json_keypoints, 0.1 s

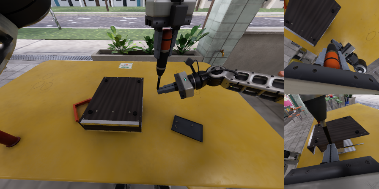R 429 -79 195, 5 91 -40, 100 -5 -1, 2. L 431 -67 359, 0 0 -100, 38 -93 0, 34. Base. Head 0 45. Camera 121 0 480, 71 0 -71, 0 -100 0
{"right": {"points": [423.4, -189.3, 243.1, 418.1, -78.9, 195.0, 439.9, -80.1, 194.9]}, "left": {"points": [430.2, -67.4, 478.9, 440.8, -92.1, 358.9, 420.4, -42.2, 358.9]}, "base": [0.0, 0.0, 0.000], "head": [0.000, 0.787]}

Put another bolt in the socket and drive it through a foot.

{"right": {"points": [423.6, -189.2, 243.1, 409.8, -78.5, 195.1, 448.0, -80.4, 194.9]}, "left": {"points": [429.3, -67.3, 480.1, 439.2, -87.5, 360.3, 422.6, -47.0, 360.1]}, "base": [0.1, 0.0, 0.000], "head": [0.003, 0.787]}
